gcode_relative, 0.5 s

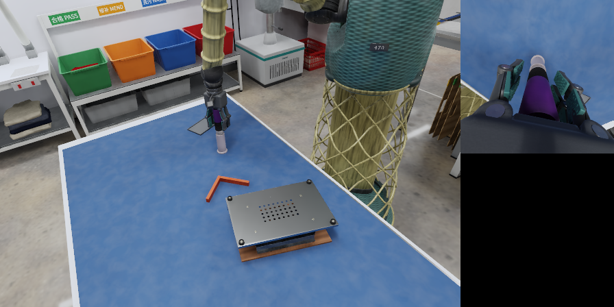R 395 -571 152, 2 0 -100, -13 -99 -1, 60. Base. Camera 1362 -61 831, -71 -35 -61, -37 92 -9

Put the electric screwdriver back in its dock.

G91 G1 X0.2 Y-0.4 Z10.3
